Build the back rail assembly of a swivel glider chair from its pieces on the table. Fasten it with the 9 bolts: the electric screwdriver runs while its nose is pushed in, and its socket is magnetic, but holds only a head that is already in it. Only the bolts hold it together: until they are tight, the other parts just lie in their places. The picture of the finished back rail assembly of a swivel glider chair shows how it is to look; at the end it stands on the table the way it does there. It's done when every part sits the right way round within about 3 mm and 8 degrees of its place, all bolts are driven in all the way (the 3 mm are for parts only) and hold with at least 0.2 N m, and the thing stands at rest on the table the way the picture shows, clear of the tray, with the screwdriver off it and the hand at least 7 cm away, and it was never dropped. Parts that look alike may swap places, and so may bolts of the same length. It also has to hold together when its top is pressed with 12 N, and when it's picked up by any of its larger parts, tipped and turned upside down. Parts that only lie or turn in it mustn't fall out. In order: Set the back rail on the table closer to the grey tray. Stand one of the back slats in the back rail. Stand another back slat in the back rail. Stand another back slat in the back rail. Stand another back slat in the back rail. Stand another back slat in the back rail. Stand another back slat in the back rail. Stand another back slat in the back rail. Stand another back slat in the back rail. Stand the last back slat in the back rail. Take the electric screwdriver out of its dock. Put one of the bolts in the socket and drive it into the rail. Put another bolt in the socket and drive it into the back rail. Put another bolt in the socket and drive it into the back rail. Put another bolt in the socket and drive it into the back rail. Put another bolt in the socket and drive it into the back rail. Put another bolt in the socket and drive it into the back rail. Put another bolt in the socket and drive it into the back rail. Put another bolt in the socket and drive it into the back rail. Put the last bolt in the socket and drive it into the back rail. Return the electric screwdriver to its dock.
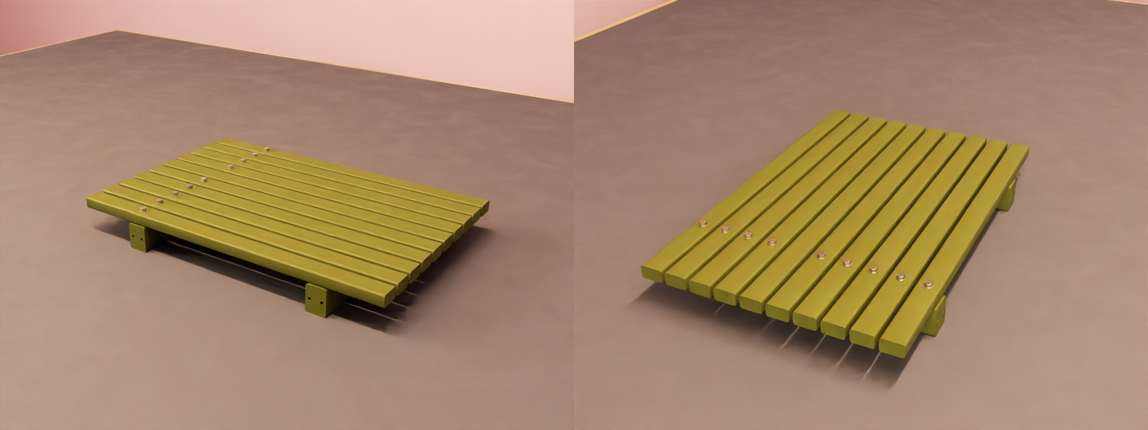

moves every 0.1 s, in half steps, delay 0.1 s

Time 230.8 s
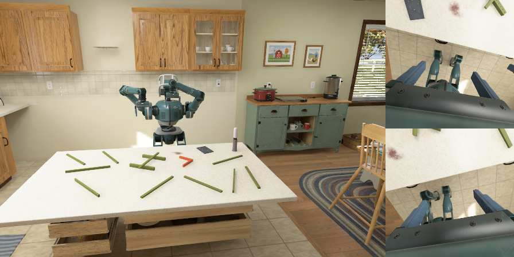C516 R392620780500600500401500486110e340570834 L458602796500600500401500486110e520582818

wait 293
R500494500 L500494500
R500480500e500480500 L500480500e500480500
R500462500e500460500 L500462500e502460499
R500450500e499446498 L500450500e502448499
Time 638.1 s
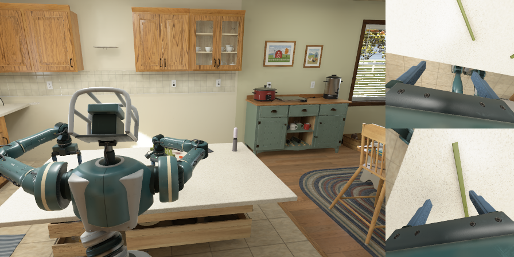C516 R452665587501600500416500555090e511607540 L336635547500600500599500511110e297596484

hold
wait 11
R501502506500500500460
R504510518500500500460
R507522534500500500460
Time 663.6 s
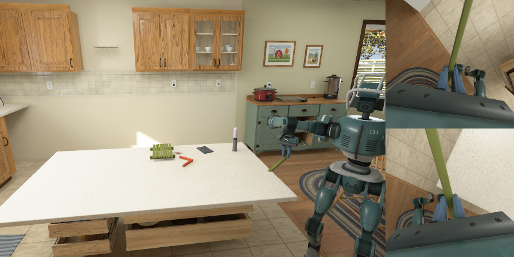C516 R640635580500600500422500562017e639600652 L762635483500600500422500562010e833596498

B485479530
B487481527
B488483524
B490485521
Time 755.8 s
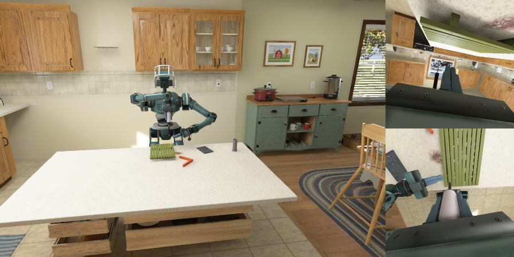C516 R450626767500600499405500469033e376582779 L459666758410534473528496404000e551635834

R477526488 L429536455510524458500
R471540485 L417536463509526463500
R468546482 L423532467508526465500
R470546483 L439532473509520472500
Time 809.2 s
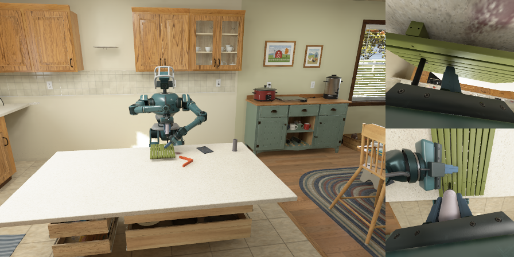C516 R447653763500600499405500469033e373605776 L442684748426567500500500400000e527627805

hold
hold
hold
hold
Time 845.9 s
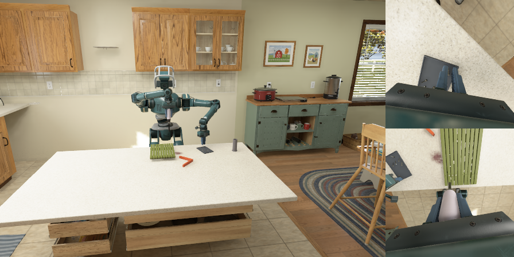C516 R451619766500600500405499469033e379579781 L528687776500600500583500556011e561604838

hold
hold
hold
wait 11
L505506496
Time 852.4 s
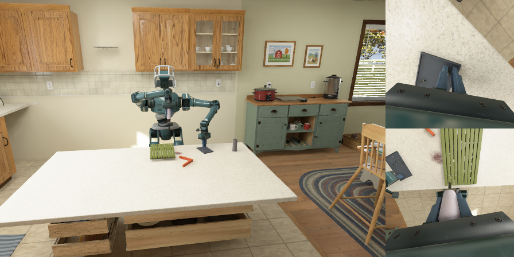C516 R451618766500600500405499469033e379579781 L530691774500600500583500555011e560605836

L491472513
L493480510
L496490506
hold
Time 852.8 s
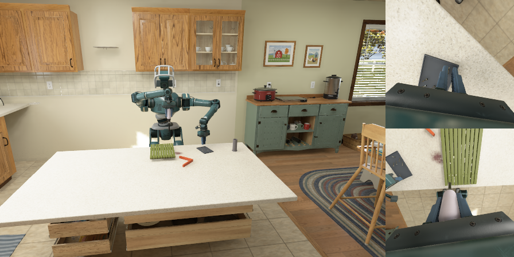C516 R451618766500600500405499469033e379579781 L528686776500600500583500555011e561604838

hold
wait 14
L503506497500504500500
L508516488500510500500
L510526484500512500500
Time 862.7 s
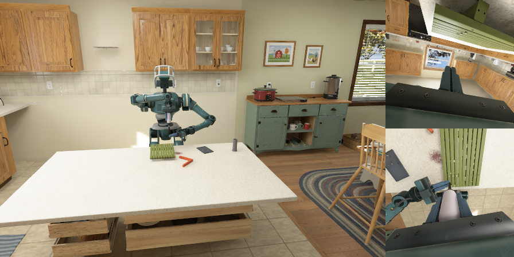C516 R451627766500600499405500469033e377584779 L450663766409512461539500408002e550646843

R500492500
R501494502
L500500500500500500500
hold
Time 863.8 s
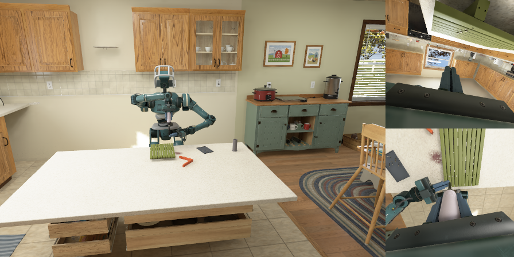C516 R451626767500600499405500469033e377583779 L450663766409511461539500408012e550646843

hold
L501500502
L509500505
L521498508
L538498500500504491500
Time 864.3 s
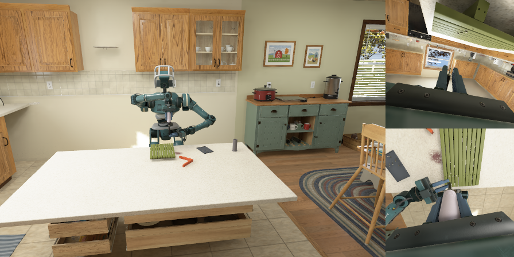C516 R451626767500600499405500469033e377583779 L452663767409512461539500408013e551646845

L551504486503508479487
R502498499 L542516463506518464500e511444453
R504500500 L525530444510528449500
R510516498 L496544438513532441500
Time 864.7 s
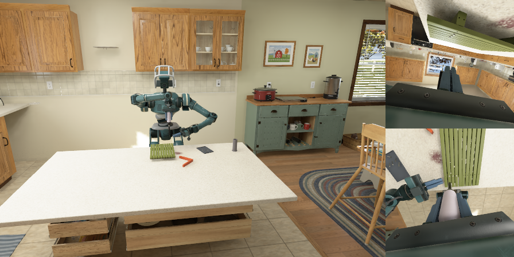C516 R451626767500600499405500470033e378583779 L461666760410535474527496404000e552635835

R517538494 L468554444513532446500
R523552492 L455556459511530457500
R523554492 L460548470509526467500
R519546493 L476540482506516480500
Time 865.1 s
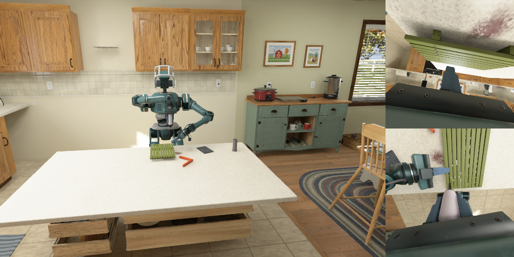C516 R455635765500600499405500470033e382588778 L454676751421562494506498400000e538629814

R512540497 L488536492504508489500
R506530499 L497530499
R501520502 L498520501
R498510501
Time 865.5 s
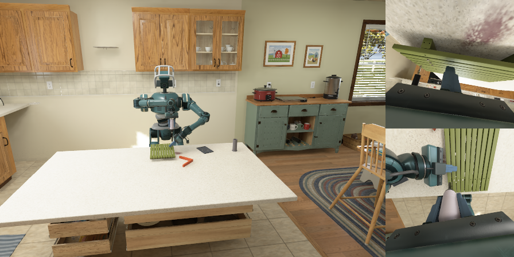C516 R457643765500600499405500469033e383592778 L452683750426567500500501400000e533631811

L498502501
hold
hold
L500500500
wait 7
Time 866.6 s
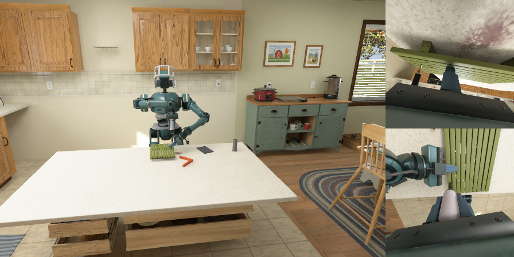C516 R457644765500600499405500469033e383592777 L452684750426567500500500400000e533631811

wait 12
R500500500
R502506499
R502510499
R502510499
R500508500
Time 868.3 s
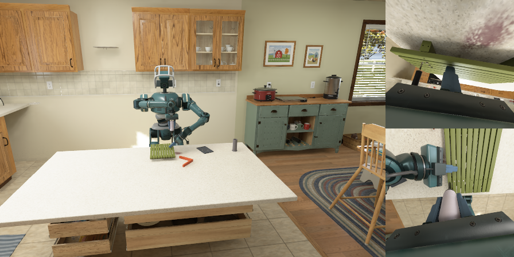C516 R457646764500600499405500469033e383593777 L452684750426567500500500400000e533631811

R499508498
R499506498
R502504499
R500504500
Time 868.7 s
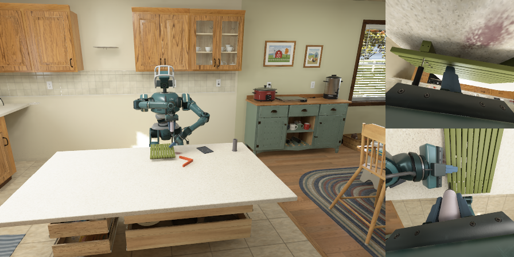C516 R457648764500600499405500469033e383594777 L452684750426567500500500400000e533631811

R500504500
R500502500
R500502500
R500504500
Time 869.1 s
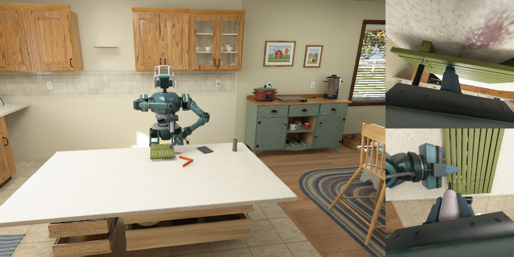C516 R457649764500600499405500469033e383595777 L452684750426567500500500400000e533631811

R498504501
R498502501
R500502500
R500504500
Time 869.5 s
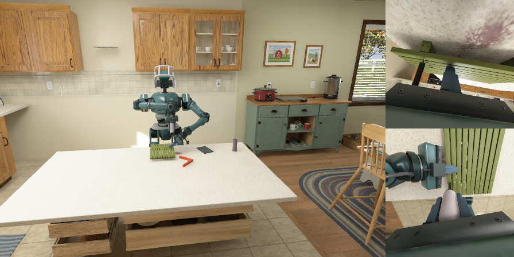C516 R457650764500600499405500469033e383595777 L452684750426567500500500400000e533631811

R500504500
R500502500
R500498500
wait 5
R499498498
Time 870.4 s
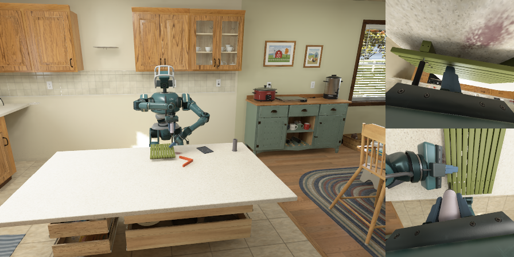C516 R457650764500600499405500469033e383595777 L452684750426567500500500400000e533631811

R501500497
hold
R503502501
hold
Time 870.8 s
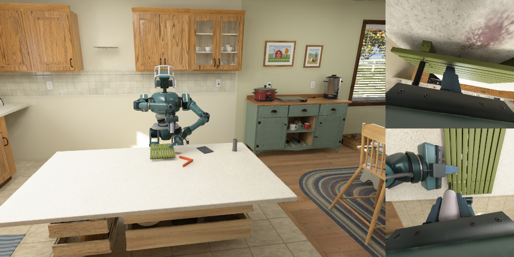C516 R457650764500600500405500469033e383595777 L452684750426567500500500400000e533631811

R499502503
hold
R496502500
R495502498
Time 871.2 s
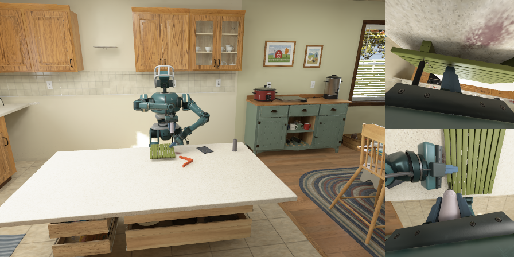C516 R457650764500600499405500469033e382595777 L452684750426567500500500400000e533631811

R498500495
R500500496
R502500499
hold
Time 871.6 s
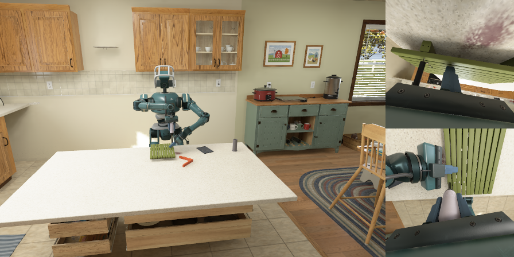C516 R457650764500600500405500469033e382595777 L452684750426567500500500400000e533631811

hold
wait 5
R500504500
R500506500
R500508500
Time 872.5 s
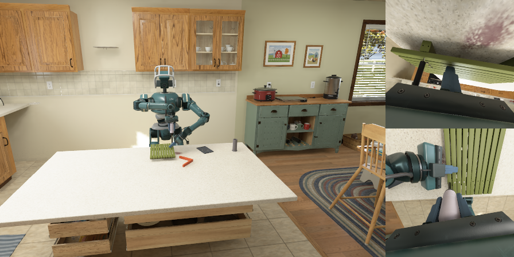C516 R457650764500600500405500469033e382596777 L452684750426567500500500400000e533631811

hold
R500508500
hold
R499508498
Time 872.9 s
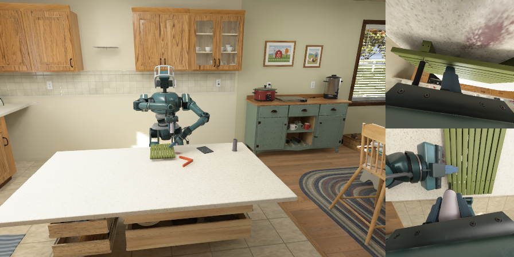C516 R457651764500600500405500469033e383596777 L452684750426567500500500400000e533631811

R499508498
hold
R500508500
hold
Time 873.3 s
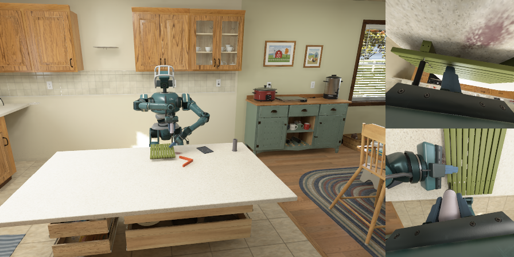C516 R457651764500600500405500469033e382596777 L452684750426567500500500400000e533631811

R500508500
R499508498
R499510498
hold
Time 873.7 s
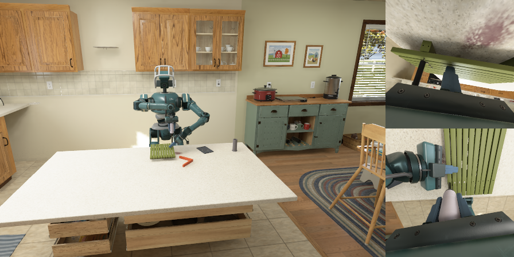C516 R457651764500600500405500469033e383596777 L452684750426567500500500400000e533631811

hold
hold
hold
hold
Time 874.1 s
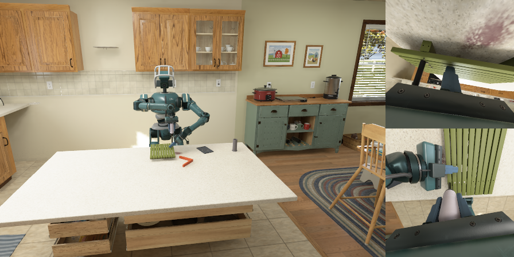C516 R457651764500600500405500469033e382596777 L452684750426567500500500400000e533631811

hold
hold
hold
Re501524497
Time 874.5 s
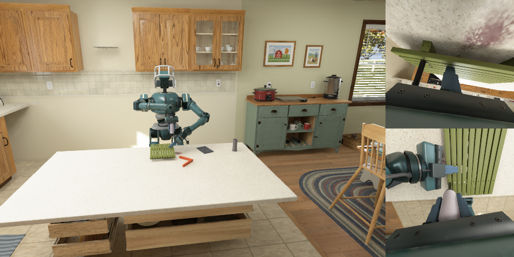C516 R457651764500600500405500469033e382596777 L452684750426567500500500400000e533631811

hold
R499510498
hold
hold
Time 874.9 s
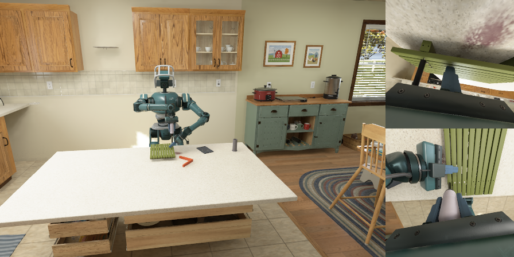C516 R457651764500600500405500469033e383599777 L452684750426567500500500400000e533631811

hold
R500508500
hold
R500510500
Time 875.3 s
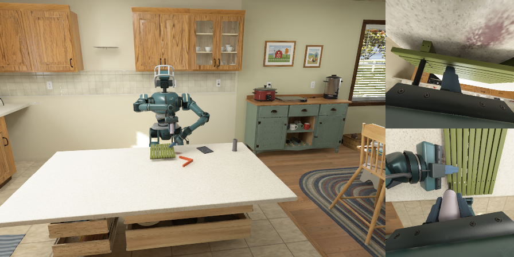C516 R457652764500600500405500469033e383599777 L452684750426567500500500400000e533631811

hold
hold
hold
hold
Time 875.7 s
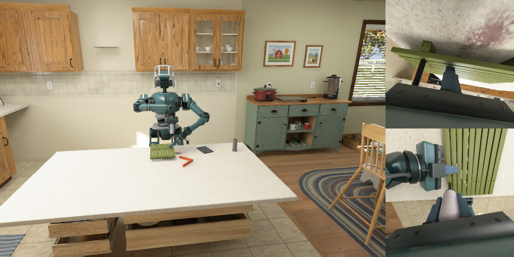C516 R457652764500600500405500469033e383599777 L452684750426567500500500400000e533631811

hold
hold
R499510498
hold
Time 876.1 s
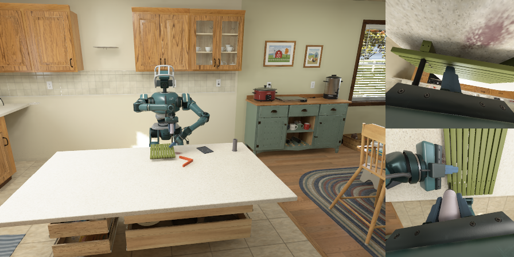C516 R457652764500600499405500469033e383599777 L452684750426567500500500400000e533631811

hold
hold
hold
hold
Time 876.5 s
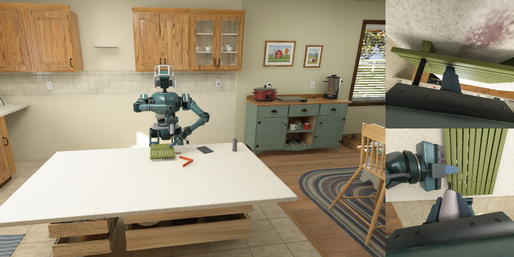C516 R457652764500600500405500469033e382599777 L452684750426567500500500400000e533631811

hold
hold
R500510500
hold
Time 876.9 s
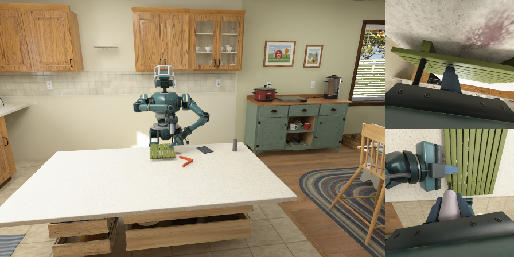C516 R457652764500600500405500469033e382599777 L452684750426567500500500400000e533631811

hold
hold
hold
hold
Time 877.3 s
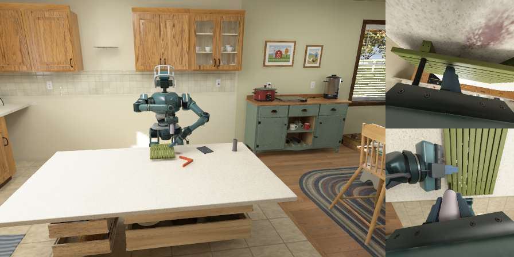C516 R457652764500600499405500469033e382599777 L452684750426567500500500400000e533631811

hold
hold
R499510498
hold
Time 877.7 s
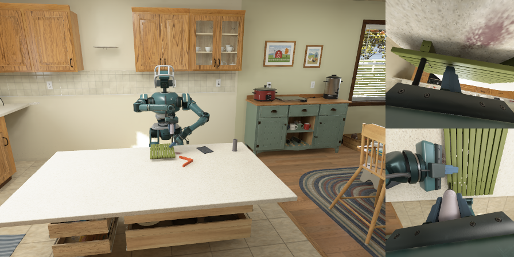C516 R457652764500600499405500469033e383599777 L452684750426567500500500400000e533631811

R499508498
hold
hold
R499510498
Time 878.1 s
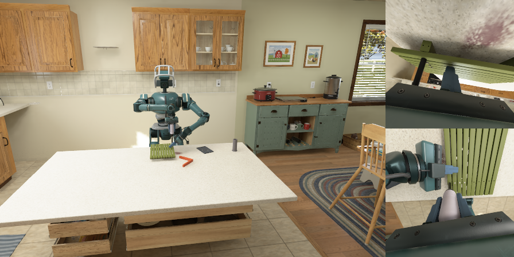C516 R457653764500600500405500469033e382599777 L452683750426567500500500400000e533631811

hold
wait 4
Re500522500
hold
hold
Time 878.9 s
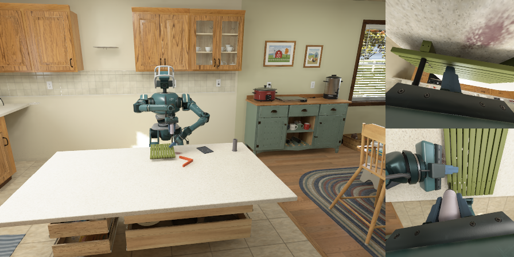C516 R457653764500600500405500469033e383602777 L452684750426567500500500400000e533632811

hold
hold
hold
hold
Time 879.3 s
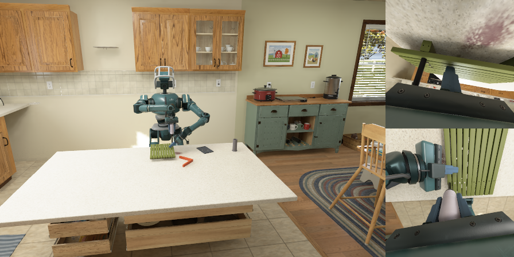C516 R457653764500600500405500469033e383602777 L452683750426567500500500400000e533632811

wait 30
R500504500
R502498499 L502502499
R502492499
R501488497
R499482498 L500502500
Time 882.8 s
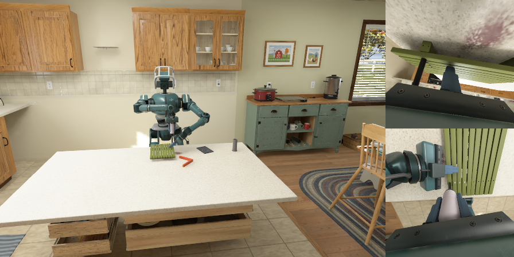C516 R457652764500600500405500469033e383601777 L452684750426567500500500400000e533632811

R500476500
R501482502 L498494501
L500482500
R500496500 L514468498494506496514
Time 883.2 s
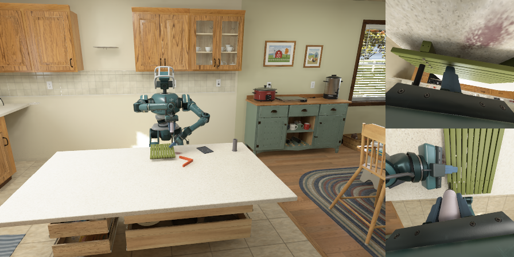C516 R457648764500600499405500469033e383599777 L452683750426567500500500400000e534631811

L539460498484514490511
R498494501 L567470498476526480500
R497486503 L593492497468536473500
R495466504 L606510496464544468500
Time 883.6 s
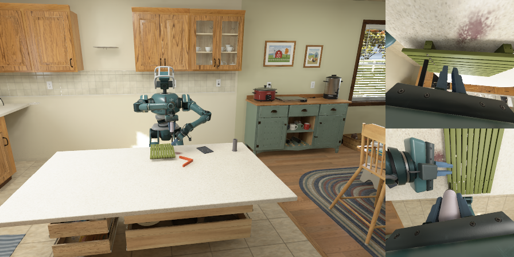C516 R457647764500600499405500469033e383599777 L465677749435576500482485403011e539625813

R493442503 L609514498465548467500
R486420504 L611510498469550466500
R479408503 L615506496471552465500
R480412505e486438513 L616502498473554466500
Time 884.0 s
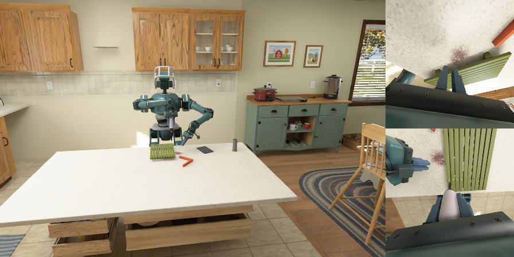C516 R455634765500600499405500469033e381591778 L486679748453588500449473419011e544620816

R485426505 L613500501479556468500
R489444505e494456511 L613498501482558466500e517472512
R493462503 L609502498485558467500
R495476502e497476508 L608504497487558466500
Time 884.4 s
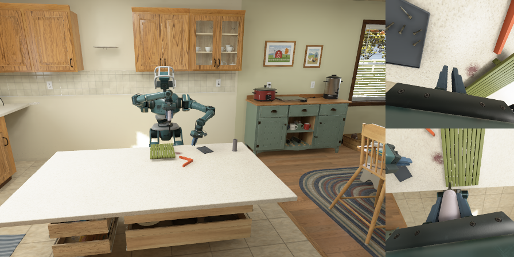C516 R452620766500600499405500470033e379582780 L510679748475597501415479452011e548615819

L604506496491556467500
L588512499496548471500
L564524500497536479500
L538532500499522487500
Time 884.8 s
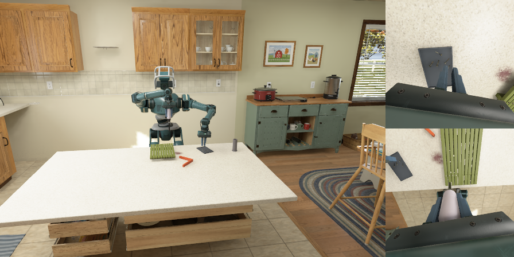C516 R451618766500600499405500469033e379580781 L530681748497600500401497488011e549614820

R500498500 L517528499500510496500
L504518498
L500510500
hold
